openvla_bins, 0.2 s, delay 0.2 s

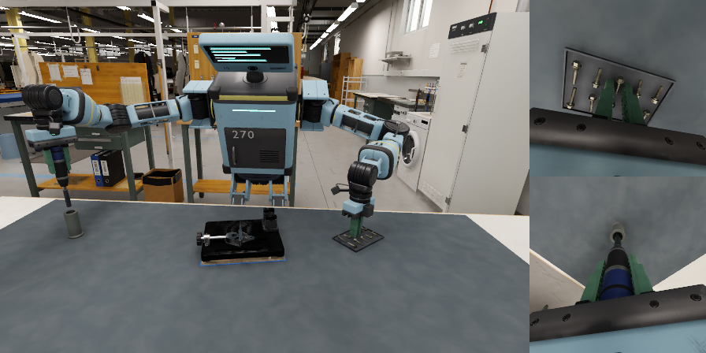R -625 -26 882, -1 94 33, -56 27 -78, 31. L 302 188 966, -1 94 33, 77 -20 61, 13. Base. Camera 1271, 1 -94 -33

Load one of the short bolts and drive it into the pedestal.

128 128 128 128 128 128 0 128 128 127 128 128 128 0 128 128 128
